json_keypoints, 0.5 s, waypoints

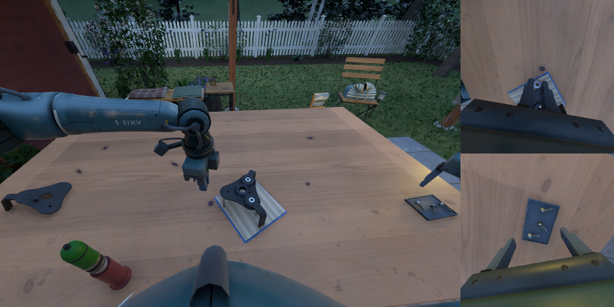R 354 -694 76, 0 0 -100, -86 -51 0, 90. L 410 42 132, 0 0 -100, 97 -24 0, 15. Base. Head -5 41. Camera 113 -7 498, 75 -6 -66, -8 -100 0
{"right": {"points": [353.8, -694.0, 196.0, 401.3, -666.0, 76.0, 306.1, -721.8, 76.0]}, "left": {"points": [409.9, 41.8, 251.9, 427.2, 37.8, 131.9, 393.0, 46.2, 131.9]}, "base": [0.0, 0.0, 0.000], "head": [-0.083, 0.717]}

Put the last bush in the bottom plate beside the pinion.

{"right": {"points": [353.7, -694.2, 196.7, 401.3, -666.1, 76.7, 306.1, -721.9, 76.7]}, "left": {"points": [422.7, -17.6, 230.7, 433.2, -19.3, 110.7, 413.2, -15.4, 110.6]}, "base": [-0.2, -0.1, 0.000]}
